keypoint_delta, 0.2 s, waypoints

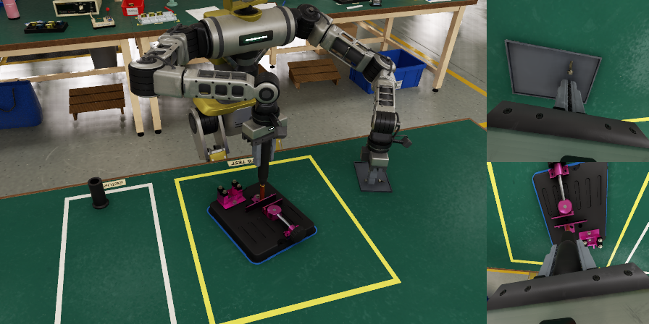R 53 660 901, -1 100 0, -81 0 -59, 34. L 398 826 1017, 1 100 1, -11 1 -99, 4. Base. Camera 841, 0 60 80, 100 0 0

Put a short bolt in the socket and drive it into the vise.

R499505500494499494510499506 L500501499501500506500500497 B500500500
